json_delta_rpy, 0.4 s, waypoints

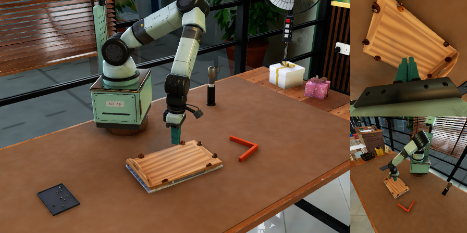R 275 -300 116, -4 0 -100, -13 -99 0, 6. Camera 485 -1601 875, -14 88 -45, 99 15 -2

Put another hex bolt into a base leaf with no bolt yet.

{"arm": {"position": {"x": 37.9, "y": 49.2, "z": -3.2}, "rotation": {"roll": -0.6, "pitch": -5.4, "yaw": 27.2}, "grip": 0.04}}
